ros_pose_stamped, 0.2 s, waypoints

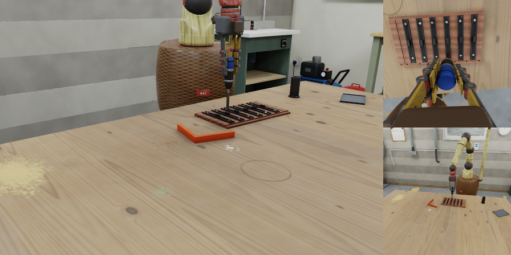R 486 30 162, 1 3 -100, 44 -90 -2, 31. Base. Camera 1772 -334 389, -93 17 -32, 17 98 2
pose: {position: {x: 0.4861, y: 0.0304, z: 0.1624}, orientation: {x: -0.974, y: -0.227, z: -0.009, w: 0.012}}
gripper: {position: 0.0310}
base: {forward: 0.0000, left: 0.0000, turn_left: 0.000}

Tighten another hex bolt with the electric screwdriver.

pose: {position: {x: 0.4832, y: 0.0283, z: 0.1620}, orientation: {x: -0.974, y: -0.227, z: -0.008, w: 0.011}}
gripper: {position: 0.0000}
